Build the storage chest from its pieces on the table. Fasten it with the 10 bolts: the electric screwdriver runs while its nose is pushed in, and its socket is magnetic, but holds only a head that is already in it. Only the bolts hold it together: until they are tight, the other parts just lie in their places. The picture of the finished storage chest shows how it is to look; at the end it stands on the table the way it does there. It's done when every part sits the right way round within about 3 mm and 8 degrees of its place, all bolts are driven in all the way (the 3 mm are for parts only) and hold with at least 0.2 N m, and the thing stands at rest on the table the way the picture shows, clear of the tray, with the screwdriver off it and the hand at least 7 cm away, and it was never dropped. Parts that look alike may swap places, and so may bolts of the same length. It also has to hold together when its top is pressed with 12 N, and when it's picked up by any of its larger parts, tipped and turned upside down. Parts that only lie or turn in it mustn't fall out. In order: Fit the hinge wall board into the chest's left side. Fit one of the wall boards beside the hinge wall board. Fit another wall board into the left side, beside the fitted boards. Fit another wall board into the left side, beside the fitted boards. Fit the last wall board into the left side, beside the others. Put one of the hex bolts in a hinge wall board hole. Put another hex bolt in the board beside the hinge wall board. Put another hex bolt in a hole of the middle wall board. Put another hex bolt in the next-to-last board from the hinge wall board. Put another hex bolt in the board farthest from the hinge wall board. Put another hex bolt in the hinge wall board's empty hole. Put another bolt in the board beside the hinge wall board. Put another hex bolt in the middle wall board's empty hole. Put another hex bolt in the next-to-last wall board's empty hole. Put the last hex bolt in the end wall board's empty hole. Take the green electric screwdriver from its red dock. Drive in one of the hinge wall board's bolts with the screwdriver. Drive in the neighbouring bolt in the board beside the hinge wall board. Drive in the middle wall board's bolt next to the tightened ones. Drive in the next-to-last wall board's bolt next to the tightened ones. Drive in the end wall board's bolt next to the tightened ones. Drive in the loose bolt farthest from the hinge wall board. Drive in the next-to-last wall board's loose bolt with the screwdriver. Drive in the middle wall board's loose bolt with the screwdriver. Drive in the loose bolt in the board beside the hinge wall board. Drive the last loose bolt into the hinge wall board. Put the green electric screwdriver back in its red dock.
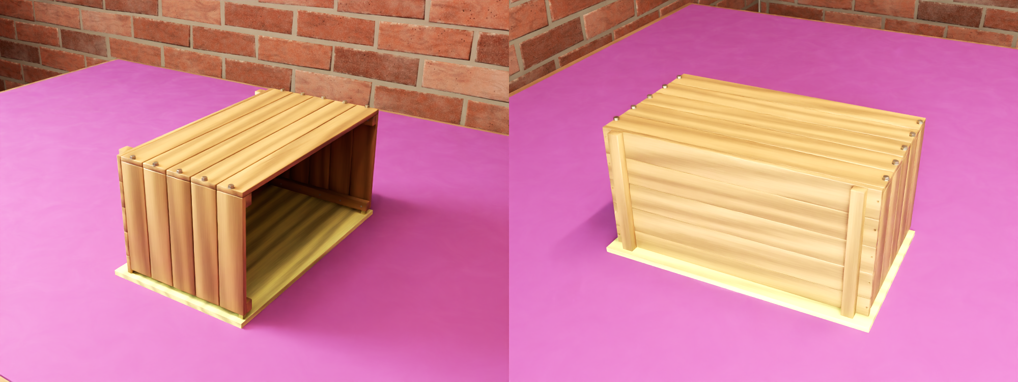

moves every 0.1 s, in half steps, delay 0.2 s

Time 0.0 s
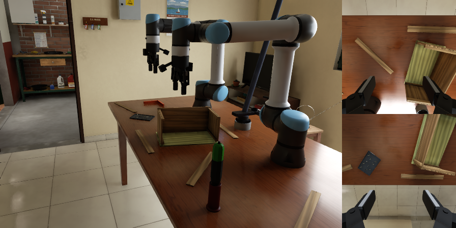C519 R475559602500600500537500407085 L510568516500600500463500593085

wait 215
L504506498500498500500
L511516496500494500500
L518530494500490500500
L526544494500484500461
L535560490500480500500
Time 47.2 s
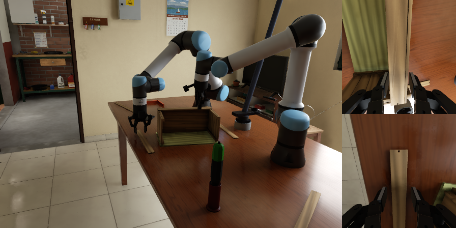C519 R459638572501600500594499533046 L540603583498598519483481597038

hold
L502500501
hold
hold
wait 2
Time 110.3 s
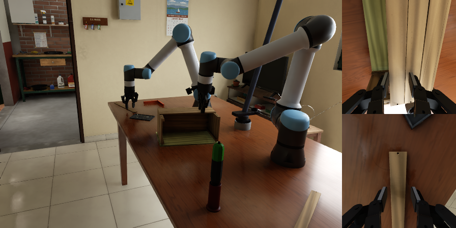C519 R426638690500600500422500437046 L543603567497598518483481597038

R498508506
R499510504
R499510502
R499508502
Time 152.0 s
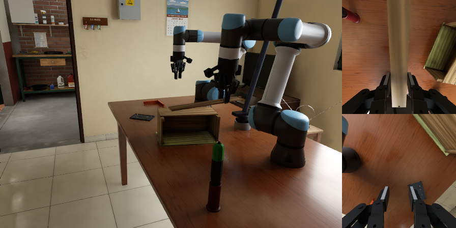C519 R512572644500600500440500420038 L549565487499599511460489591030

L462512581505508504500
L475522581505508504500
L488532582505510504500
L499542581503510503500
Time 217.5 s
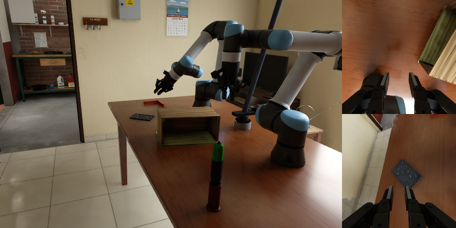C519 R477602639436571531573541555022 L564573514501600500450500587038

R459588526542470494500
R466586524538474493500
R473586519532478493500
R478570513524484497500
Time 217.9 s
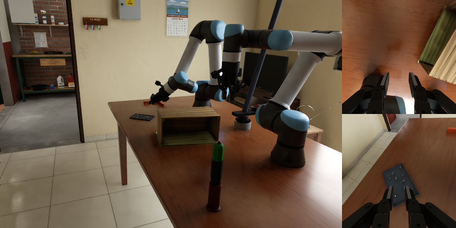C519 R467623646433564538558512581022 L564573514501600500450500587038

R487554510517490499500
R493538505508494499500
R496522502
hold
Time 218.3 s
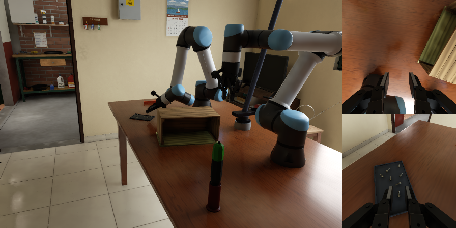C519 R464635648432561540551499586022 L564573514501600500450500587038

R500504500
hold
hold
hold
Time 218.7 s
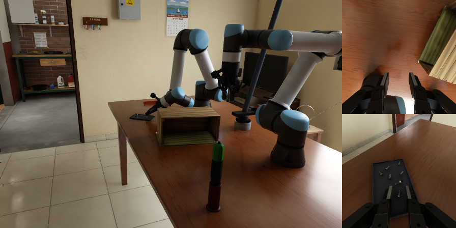C519 R464637648431561540550500586022 L564573514501600500450500587038

hold
hold
hold
hold
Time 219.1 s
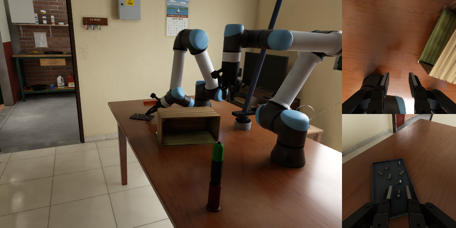C519 R464637648431560540550500586022 L564573514501600500450500587038

hold
hold
hold
hold
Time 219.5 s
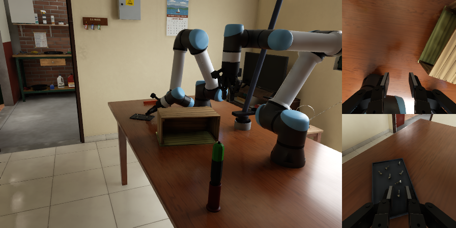C519 R464637648431560540550500586022 L564573514501600500450500587038

hold
hold
hold
hold
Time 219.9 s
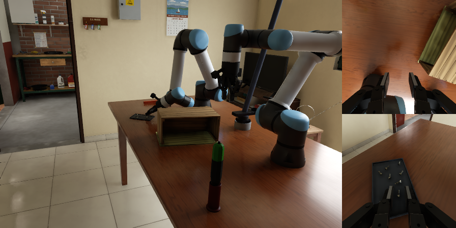C519 R464637648431560540550500586022 L564573514501600500450500587038

hold
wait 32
R498502499500498500493
R498504499
R498508499500498500500
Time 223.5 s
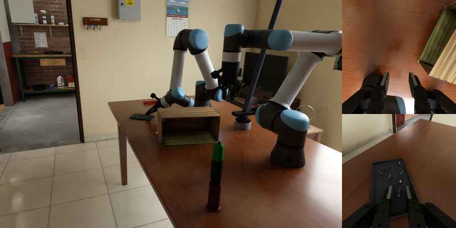C519 R464637648431560540550500586022 L564573514501600500450500587038

R498510499500498500500
R497508500500498500500
R499506502
R500504500
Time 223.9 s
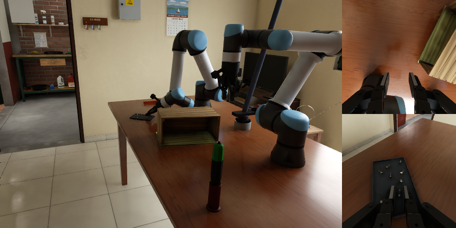C519 R463639648431561539549500587015 L564573514501600500450500587038

hold
R500502500
R500504500
hold
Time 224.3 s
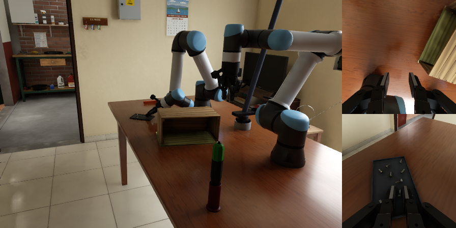C519 R463639648431561539549499587015 L564573514501600500450500587038

R500502500
R500502500
R500504500
hold
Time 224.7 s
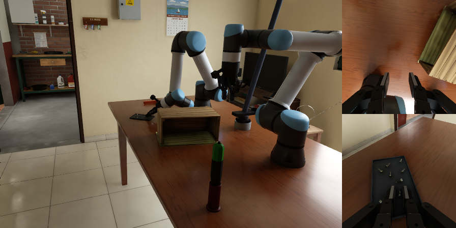C519 R463640648431561539549500587015 L564573514501600500450500587038

R500502500
R500504500
hold
R500502500500500500485
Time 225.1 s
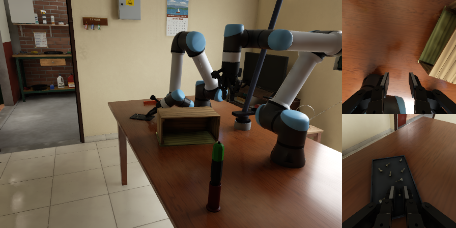C519 R463640648430560539549500587015 L564573514501600500450500587038

hold
hold
R500504500
hold
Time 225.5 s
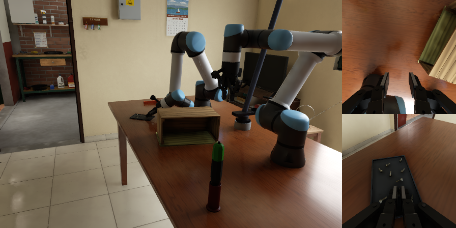C519 R463640648430560539549500587006 L564573514501600500450500587038

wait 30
R500498500
R500490500
R504474498497502500500
R511458493492506501500
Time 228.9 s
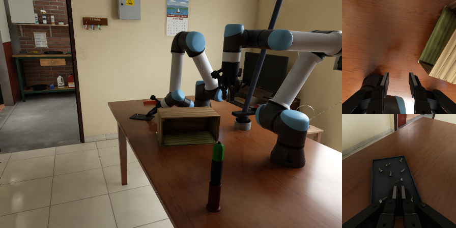C519 R463639648430560539549500587006 L564573514501600500450500587038

R519442487483510501500
R527430481476514503500
R535420475466520505500
R540418471461524506500
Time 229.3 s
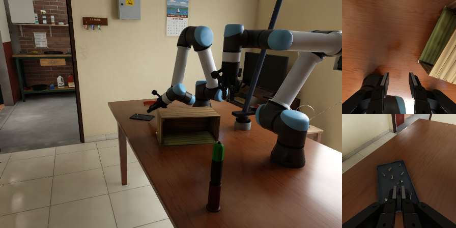C519 R468625644432563536556514582006 L564573514501600500450500587038

R544416470458526503500
R544418470458528503500
R546418465458530503500
R547424467459530502500
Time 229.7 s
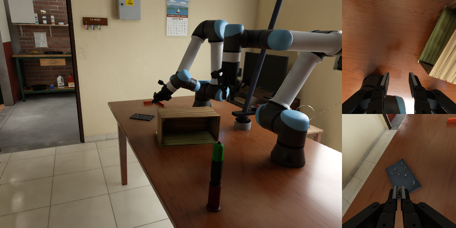C519 R478607637435570529569540560006 L564573514501600501450500587038

R551434462458530503500
R558450457459530502500
R566466451459532499500
R575480446459532499500
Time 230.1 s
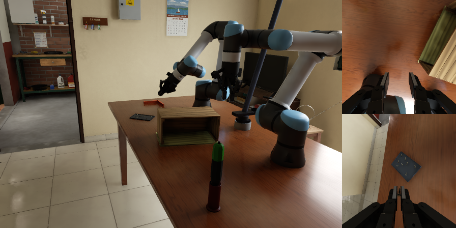C519 R488595630438575522577555532006 L564573514501600500450500587038

R581490443459534499500
R582496441459534496500
R582500441460532495500
R585504441463534494500
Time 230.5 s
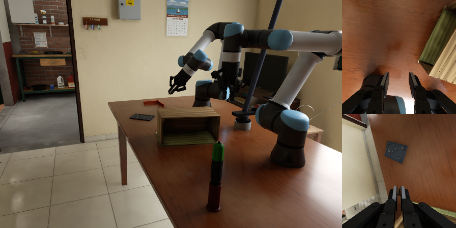C519 R508592617442581511580559489006 L564573514501600500450500587038

R586504439461536493500
R585506441461536493500
R585504441462534492500
R585504441462534492500
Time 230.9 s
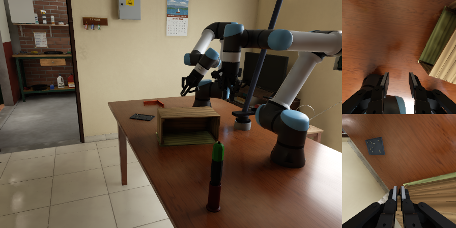C519 R527592604447585503574547452006 L564573514501600500450500587038

R586504439464536490500
R586504439464536487500
R582504441465534489500
R579504441466534487500
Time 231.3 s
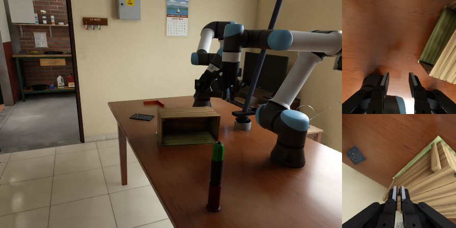C519 R543592593451587494561529426006 L564573514501600500450500587038

R574512447471532488500
R562520456475526489500
R544524467480518493500
R528526477487512494500
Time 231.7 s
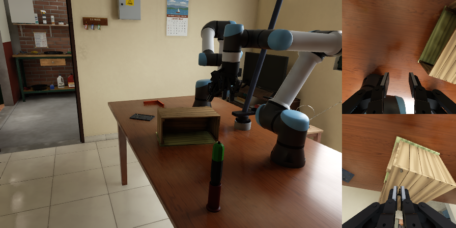C519 R560595581456589486541506409006 L564573514501600500450500587038

R515522486493506496500
R505518494
R501510498
hold
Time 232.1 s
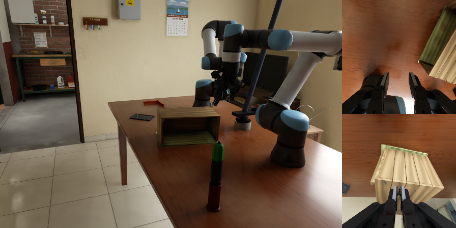C519 R563599579457589483537501407006 L564573514501600500450500587038

hold
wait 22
R500504500506500502500
R500508500510500503500
R503510500507500504500
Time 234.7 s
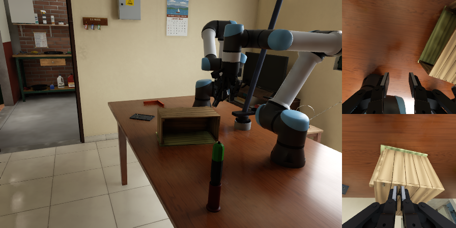C519 R563599579457589484537501407006 L564573514501600500450500587038

R503510500506500502500
R500508500
hold
R500502500
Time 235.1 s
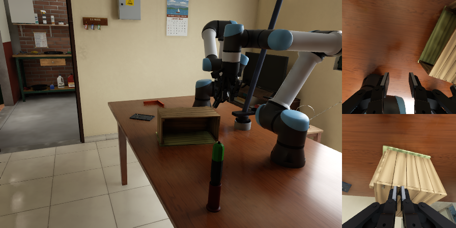C519 R563601579455588489537508408006 L564573514501600500450500587038

R500504500
hold
hold
R500502500
hold
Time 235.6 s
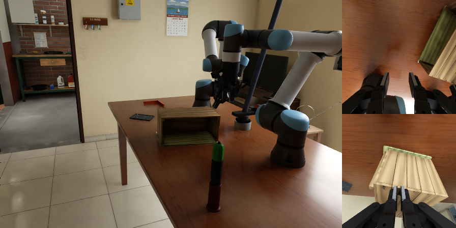C519 R563601579455588489537508408006 L564573514501600500450500587038

hold
R500504500
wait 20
R497502500
hold
hold
R498502499
hold
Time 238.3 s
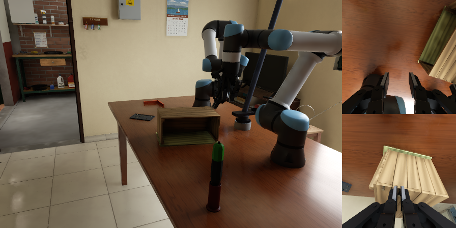C519 R563602579455589489537508408006 L564573514501600500450500587038

R498502499
R497502500
hold
R498502499
hold
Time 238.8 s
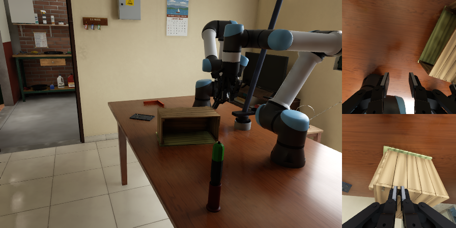C519 R563602579455589489538507408006 L564573514501600500450500587038

hold
R497502500
hold
hold
hold
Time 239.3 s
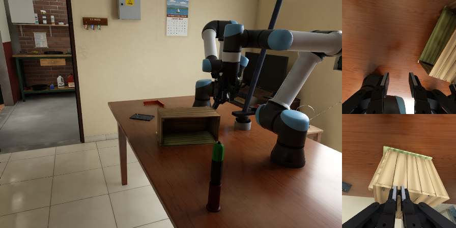C519 R563602579455589489538507408006 L564573514501600500450500587038

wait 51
R500500500500500500514
R500500500500500500508
hold
hold
hold
hold
hold
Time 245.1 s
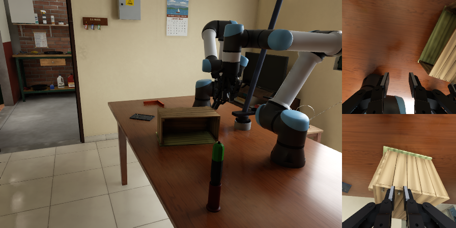C519 R563602579455589489537507408014 L564573514501600500450500587038

hold
hold
hold
R500498500
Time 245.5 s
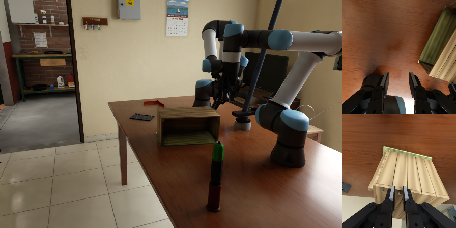C519 R563602579455589489537507408014 L564573514501600500450500587038

R500496500
R500490500
R502484501
R503474503
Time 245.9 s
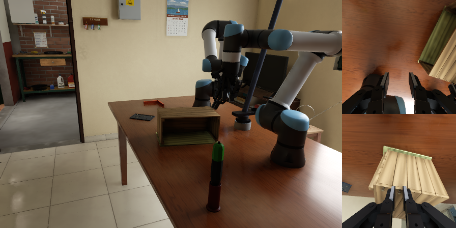C519 R563601579455589489537507408014 L564573514501600500450500587038

R495468509503496503500
R483464517509490505500
R465462525516482506500
R447464534522476505500
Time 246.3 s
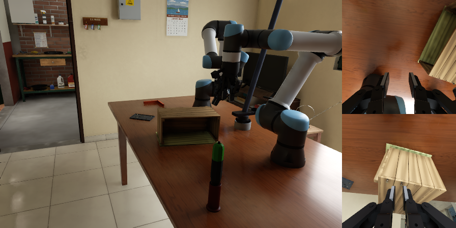C519 R562595581454588490541511409014 L564573514501600500450500587038

R432468542525472508500
R423472550529468509508
R416474552531466510500
R415480551531466510500
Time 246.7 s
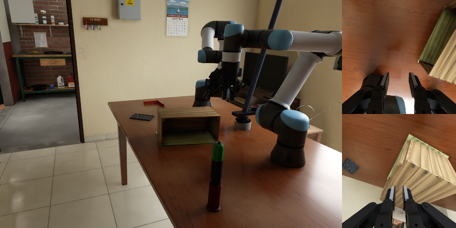C519 R548588590451587495558528424024 L564573514501600500450500587038

R415486551532468509500
R410492552533468507500
R409498551533466507500
R409500551533466507500
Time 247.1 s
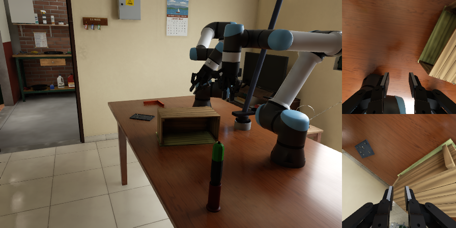C519 R526584603446584503574548453022 L564573514501600500450500587038

R410500552534468506500
R412500551534468506500
R410500552534466506500
R412500556536468504500
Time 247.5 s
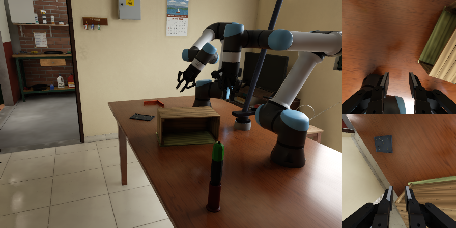C519 R507584614442581509580558486022 L564573514501600500450500587038

R412500556536470504500
R411500555536468504500
R413506552536470504500
R417516550537470503500
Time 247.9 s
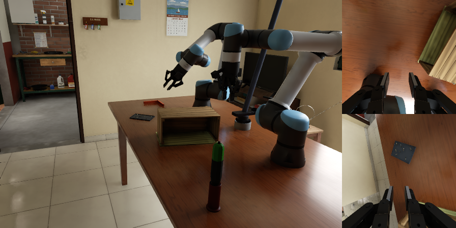C519 R490584624439578515579559517022 L564573514501600500450500587038

R424530546537470500500
R436546540536472502500
R443564536536472502500
R447580534540472500500
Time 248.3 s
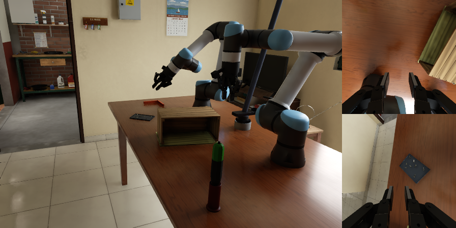C519 R474590634435573521572550549022 L564573514501600500450500587038

R449586532540472500500
R450586531540472500500
R451590532539472497500
R451590529539474497500
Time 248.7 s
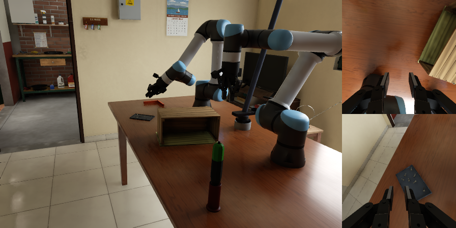C519 R463608642432568527559530575022 L564573514501600500450500587038

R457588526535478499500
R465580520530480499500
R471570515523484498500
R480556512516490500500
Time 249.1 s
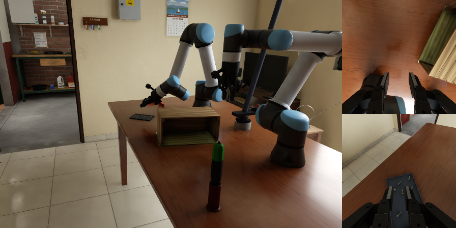C519 R453628648429562532544504590022 L564573514501600500450500587038

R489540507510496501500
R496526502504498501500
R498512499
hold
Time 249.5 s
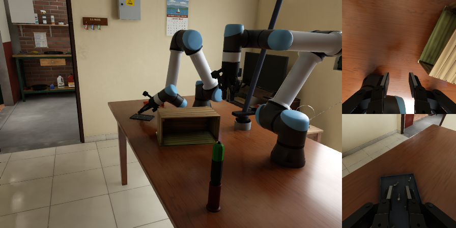C519 R451635649428560533541499591022 L564573514501600500450500587038

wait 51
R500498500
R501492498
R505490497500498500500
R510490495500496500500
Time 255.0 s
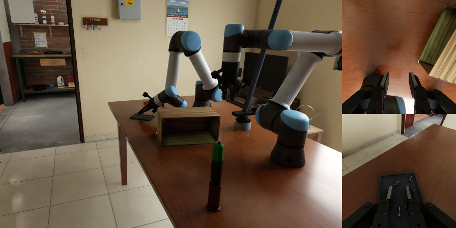C519 R451635649427560533541499591022 L564573514501600500450500587038

R516494493500494500500
R522498493500494500500
R525506492500494500500
R521514491500492500500
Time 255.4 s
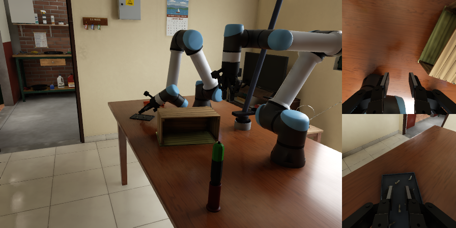C519 R453634647426560530538499593022 L564573514501600500450500587038

R516516493
R510512495
R503506497500498500500
hold
